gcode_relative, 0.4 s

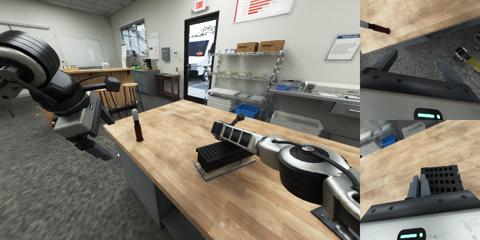R 724 -154 124, 67 -58 -46, -66 -75 -3, 6. L 347 281 289, 42 0 -91, -78 -51 -36, 108. Base. Camera 129 22 480, 87 22 -45, 24 -97 0

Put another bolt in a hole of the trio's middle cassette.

T1 G91 G1 X0.0 Y0.0 Z0.0 A0.0 B0.0 C0.0 S18.0
